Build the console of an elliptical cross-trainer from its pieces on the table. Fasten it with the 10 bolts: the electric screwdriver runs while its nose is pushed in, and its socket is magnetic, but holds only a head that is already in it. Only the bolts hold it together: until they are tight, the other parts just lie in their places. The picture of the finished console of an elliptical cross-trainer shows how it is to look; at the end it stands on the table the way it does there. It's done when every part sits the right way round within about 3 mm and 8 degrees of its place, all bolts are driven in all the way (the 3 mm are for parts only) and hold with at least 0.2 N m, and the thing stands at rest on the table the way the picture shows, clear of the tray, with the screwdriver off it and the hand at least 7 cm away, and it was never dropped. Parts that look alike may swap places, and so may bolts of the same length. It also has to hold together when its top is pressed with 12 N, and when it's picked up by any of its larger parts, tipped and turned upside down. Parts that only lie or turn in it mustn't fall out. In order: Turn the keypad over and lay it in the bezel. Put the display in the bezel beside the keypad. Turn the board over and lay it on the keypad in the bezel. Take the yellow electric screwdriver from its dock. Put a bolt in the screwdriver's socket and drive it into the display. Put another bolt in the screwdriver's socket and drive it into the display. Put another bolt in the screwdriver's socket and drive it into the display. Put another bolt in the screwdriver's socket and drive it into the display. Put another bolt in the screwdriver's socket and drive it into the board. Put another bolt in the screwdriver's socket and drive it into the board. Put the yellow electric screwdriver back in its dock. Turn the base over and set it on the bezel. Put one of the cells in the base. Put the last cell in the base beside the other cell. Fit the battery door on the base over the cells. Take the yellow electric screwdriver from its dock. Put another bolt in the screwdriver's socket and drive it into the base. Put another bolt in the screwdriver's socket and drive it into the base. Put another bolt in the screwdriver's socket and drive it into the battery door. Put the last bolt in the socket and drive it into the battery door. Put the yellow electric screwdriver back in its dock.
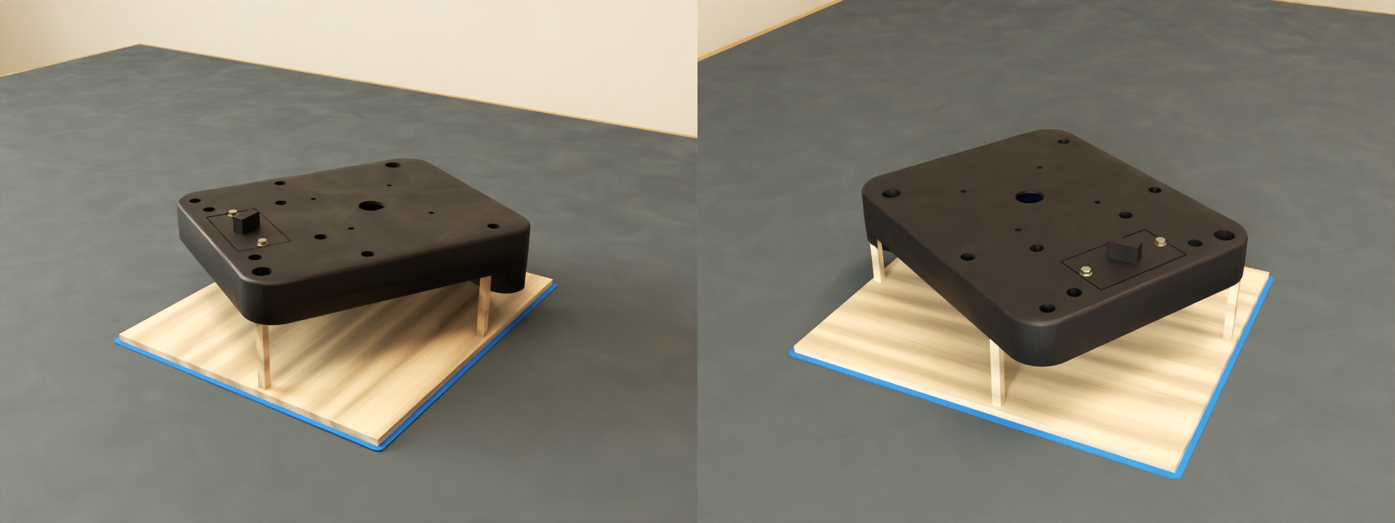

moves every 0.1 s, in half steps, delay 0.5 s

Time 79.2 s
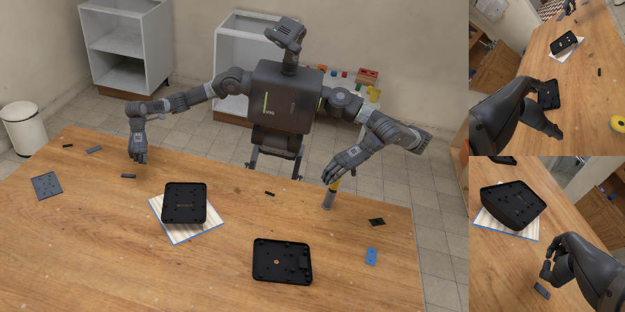C540 R414755535500600500512500401009t517530605i519563607m506543573r490540565l479539558e446731620 L603707480500600499597500524096t515512623i521394624m504394625r487393622l472396602e684694521

R486540502
R497526498
hold
hold
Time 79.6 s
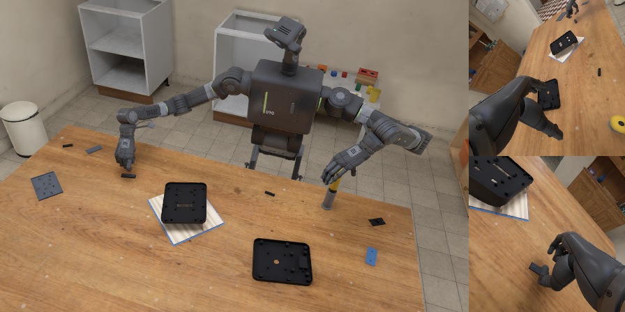C540 R400767539501600500497500400015t517526606i517568607m506543575r490540566l479539559e448734619 L603707480500600499597500524096t515512623i521394624m504394625r487393622l472396602e684694521

hold
hold
hold
hold
